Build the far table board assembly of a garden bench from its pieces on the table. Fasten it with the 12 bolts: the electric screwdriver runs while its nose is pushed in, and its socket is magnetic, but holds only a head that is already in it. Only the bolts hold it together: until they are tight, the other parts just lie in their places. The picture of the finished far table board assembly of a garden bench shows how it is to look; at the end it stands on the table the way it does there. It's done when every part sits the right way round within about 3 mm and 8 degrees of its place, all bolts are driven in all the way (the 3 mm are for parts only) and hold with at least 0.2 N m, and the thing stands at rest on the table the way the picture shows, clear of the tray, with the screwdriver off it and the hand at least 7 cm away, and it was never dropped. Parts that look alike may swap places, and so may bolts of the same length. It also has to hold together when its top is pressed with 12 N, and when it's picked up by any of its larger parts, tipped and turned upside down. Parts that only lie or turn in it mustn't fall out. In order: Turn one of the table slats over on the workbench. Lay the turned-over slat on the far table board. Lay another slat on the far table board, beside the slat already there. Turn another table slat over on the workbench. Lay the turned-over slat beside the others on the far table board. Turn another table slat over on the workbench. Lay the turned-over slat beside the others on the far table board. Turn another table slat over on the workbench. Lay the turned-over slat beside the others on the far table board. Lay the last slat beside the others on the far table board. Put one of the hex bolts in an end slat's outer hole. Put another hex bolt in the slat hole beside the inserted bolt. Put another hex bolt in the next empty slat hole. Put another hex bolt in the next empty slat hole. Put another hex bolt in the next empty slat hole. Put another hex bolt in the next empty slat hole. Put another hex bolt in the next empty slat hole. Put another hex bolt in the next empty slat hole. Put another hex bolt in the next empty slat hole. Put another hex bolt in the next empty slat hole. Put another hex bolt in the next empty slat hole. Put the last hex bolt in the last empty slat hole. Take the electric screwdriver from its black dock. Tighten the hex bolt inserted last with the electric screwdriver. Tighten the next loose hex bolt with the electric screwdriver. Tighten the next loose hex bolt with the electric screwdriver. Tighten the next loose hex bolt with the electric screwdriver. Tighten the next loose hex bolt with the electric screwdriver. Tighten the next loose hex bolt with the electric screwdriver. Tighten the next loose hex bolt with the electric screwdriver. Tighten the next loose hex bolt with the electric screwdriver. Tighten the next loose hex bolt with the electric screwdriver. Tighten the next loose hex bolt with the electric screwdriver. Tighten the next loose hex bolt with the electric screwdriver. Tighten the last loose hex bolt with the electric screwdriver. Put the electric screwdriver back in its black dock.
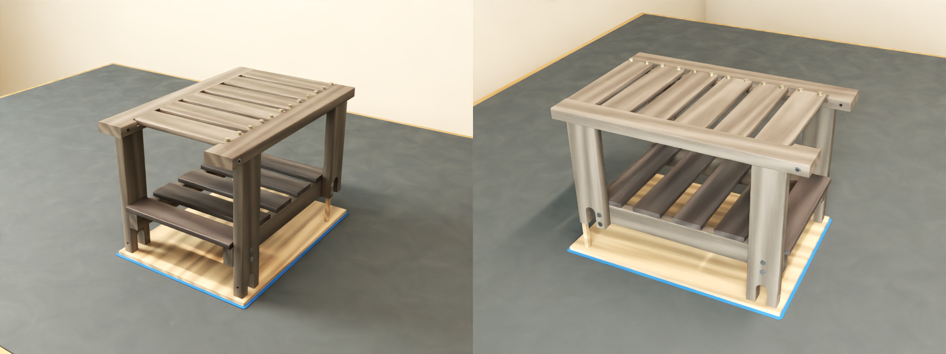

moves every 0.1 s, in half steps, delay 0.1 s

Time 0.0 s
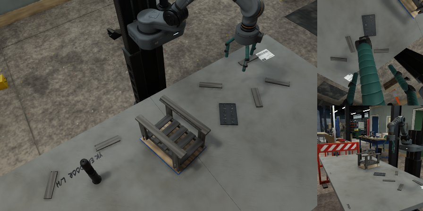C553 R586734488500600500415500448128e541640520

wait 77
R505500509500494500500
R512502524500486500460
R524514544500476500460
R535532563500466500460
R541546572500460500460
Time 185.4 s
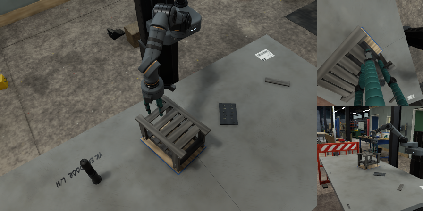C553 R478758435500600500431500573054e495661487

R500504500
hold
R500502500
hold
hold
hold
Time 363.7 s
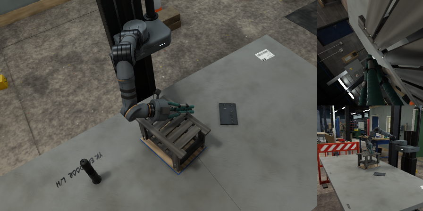C553 R523752431586545525473581447013e459668446

R564516535441466515500
R565516537442462516500
R565520537444460517500
R565524537447458517500
R565530537449454516500
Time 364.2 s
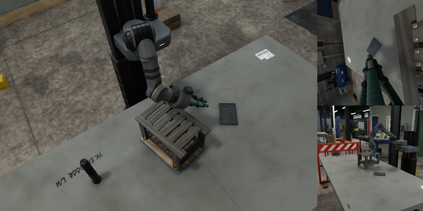C553 R540757441569569521491537408013e479658459

R566534536451452518500
R564540535453450519500
R563546536456448521500
R563552539460446522500
R565556537463444522500
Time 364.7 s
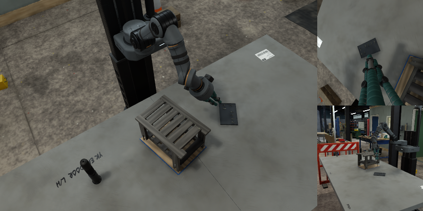C553 R558768450547587515534497406013e502658470

R564560535466442522500
R564564535467440523500
R563566536472440524500
R562566538475440526500
R559568535479440527500
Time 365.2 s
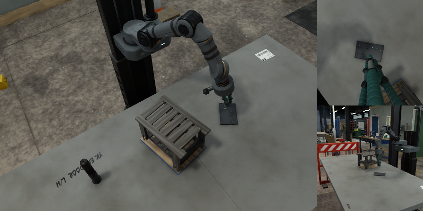C553 R575784461521597507581487443013e529672480

R557568534482444527500
R546560525487454520500
R531546516492470514500
R512528507497484508500
hold
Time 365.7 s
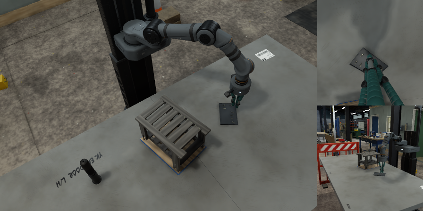C553 R587800468500600500598500482013e545692489

R498502499498500499500
R500500500
hold
hold
hold
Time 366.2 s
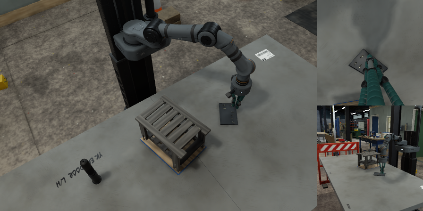C553 R588800468500600500598500483013e545691489

hold
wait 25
R497502498
R483506489500498500500
R469512481
R463518476502498501500
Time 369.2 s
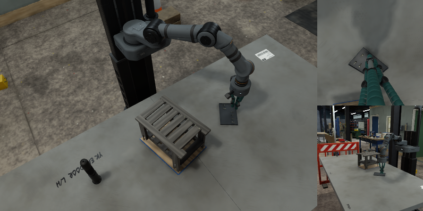C553 R584802466500600500599500483013e543691487

R466522479
R480520487
R494516495
R498514499
R498512499
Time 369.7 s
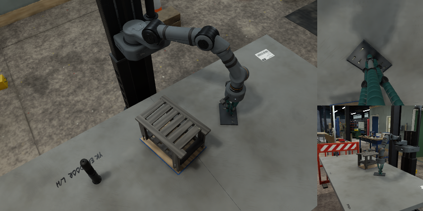C553 R579807463500600500599500484013e542693484

R500508500
R500504500
hold
hold
R500502500500500500495
hold
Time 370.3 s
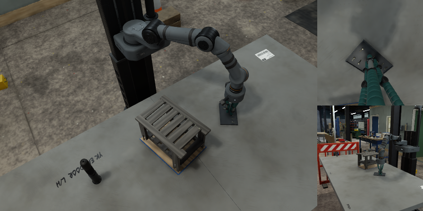C553 R579808463500600500599500484013e542694484

hold
hold
hold
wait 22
R497496500
R492480497501506496500
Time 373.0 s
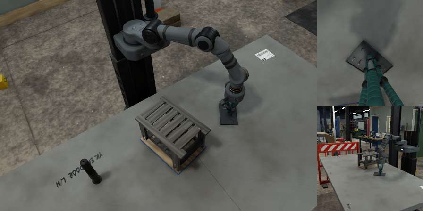C553 R579807463500600500599500484009e542693484

R486462492503516492500
R471440485507534485500
R457428480512548479500
R445422473517556475500
R442422470521560476500
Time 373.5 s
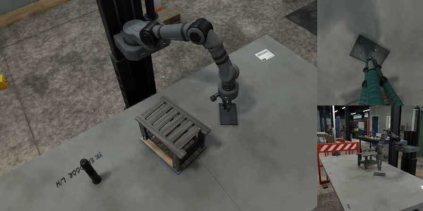C553 R570792458516599505587488452009e528674477

R442422470524562476500
R442424473528562476500
R441428475533560477500e403450468
R441432472536558477500
R444436472538556477500
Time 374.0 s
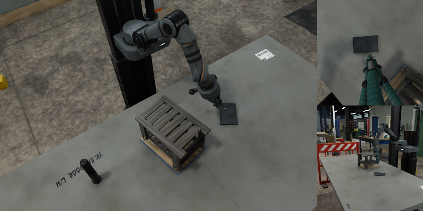C553 R555772451542590512544492410009e501658469

R441440472543554477500
R439446471546554480500
R439454471547552481500
R442460470550548481500
R440466469553546480500
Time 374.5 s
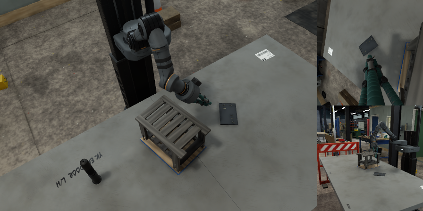C553 R538758443565574519498527404009e478656460

R439472471555542482500
R439478471556540483500
R441482472559538485500
R441484472561536484500
R439486471562532485500
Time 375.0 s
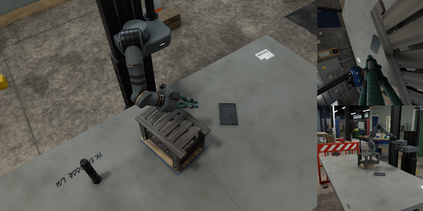C553 R522752435583551525474573437009e458665449

R438486470564528486500
R441486472564524486500
R447492474560520488500
R461506482542512492500
R479518491521506496500
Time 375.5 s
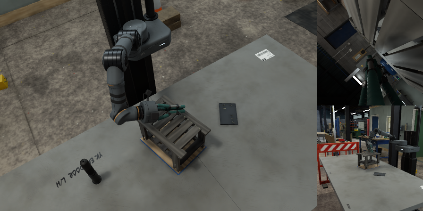C553 R507750428592527528475596489009e442681440

R495518496507504498500
R501512498
R500508500
R500506500
hold
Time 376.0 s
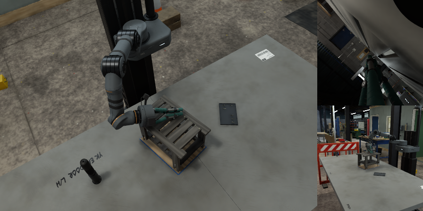C553 R506753428593525527476597492009e441685439

hold
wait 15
R498502499
R498504499
R498506499
R500506500
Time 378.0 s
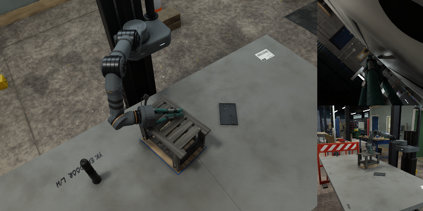C553 R506754428593525527476597492009e441685439

R500504500
R500504500
R500506500
R500500500
hold
